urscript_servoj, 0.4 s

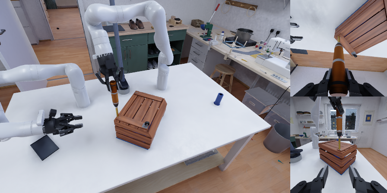R joints -74 74 -60 98 -14 72 121, 422 -340 199, 0 99 -15, 100 0 0, 50. L joints 52 34 -29 56 45 89 96, 425 -139 381, 48 7 -87, -14 99 0, 31. Camera 1016 -216 807, -71 29 -64, 36 93 3
servoj([-1.2985, 1.2978, -1.0385, 1.7152, -0.2461, 1.2577, 2.1048]) # right
rq_move(106) # right
servoj([0.9156, 0.6005, -0.5031, 0.9839, 0.7807, 1.5600, 1.6837]) # left
rq_move(164) # left

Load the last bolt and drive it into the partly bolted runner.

servoj([0.9100, 0.5997, -0.5044, 1.0114, 0.7768, 1.5413, 1.6702]) # left
rq_move(252) # left
